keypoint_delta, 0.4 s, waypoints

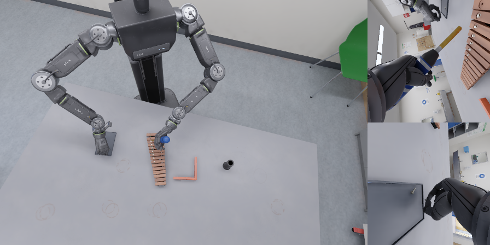R -417 1112 287, -41 87 -28, 57 1 -82, 0, tips 14 34 90, 16 45 91, 5 38 55, -8 35 49, -18 34 44. L -64 976 277, 8 45 -89, 97 17 18, 0, tips 14 -47 101, 18 -60 104, 4 -33 103, -10 -49 102, -23 -48 90. Base. Camera 1137, 5 92 40, 100 -5 0

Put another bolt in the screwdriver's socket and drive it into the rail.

R522500485523499464533499474t500503499i501497498r500500500l500500500 L500499500500500501500500501t498488494i500503500m500505497l500501500 B500500500
